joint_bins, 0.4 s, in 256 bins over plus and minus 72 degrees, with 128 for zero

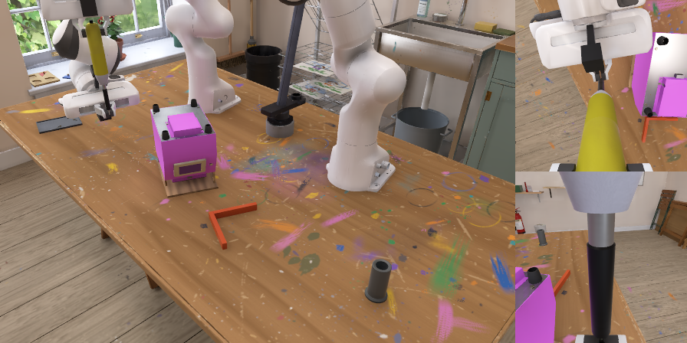R joints 29 17 -16 132 108 73 33, 578 -84 231, 21 97 -15, 98 -21 0, 3. L joints 23 26 24 68 -11 89 -66, 580 -77 448, 0 1 -100, -93 37 0, 34. Camera 1031 974 735, -58 -61 -54, -73 69 0

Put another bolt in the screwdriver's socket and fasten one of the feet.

128 128 128 128 128 128 128 18 129 128 127 128 129 128 139 0
